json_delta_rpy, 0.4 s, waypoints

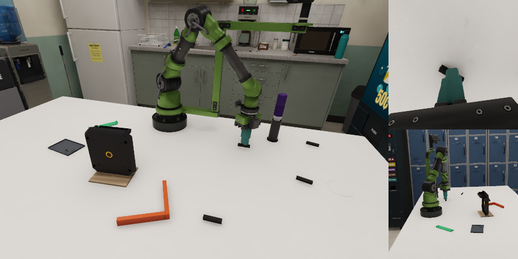R 96 368 26, 0 1 -100, -71 71 0, 0. Camera 877 353 468, -86 -22 -47, -26 96 3

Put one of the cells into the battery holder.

{"arm": {"position": {"x": 7.4, "y": 0.1, "z": -1.4}}}
